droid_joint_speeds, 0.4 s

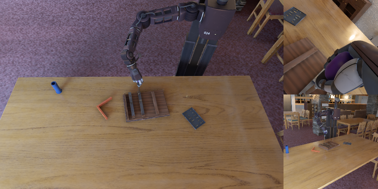R joints 74 74 -93 70 130 -54 -57, 471 -410 214, -11 12 -99, 78 62 -2, 21, tips 13 23 104, 20 54 105, 5 59 105, -8 36 47, -18 35 43. Torso joints 758. Base. Camera 1159 -260 1180, -52 -10 -85, -22 98 2

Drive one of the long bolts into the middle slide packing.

[-0.03, -0.01, 0.01, -0.02, 0.05, -0.01, -0.03, 0.92, 0.000, 0.000, 0.000, 0.000, 0.000, 0.000, 0.000, 0.000, 0.000, 0.000, 0.000, 0.000, 0.000, 0.000, 0.000, 0.000, 0.000, 0.000, 0.000]
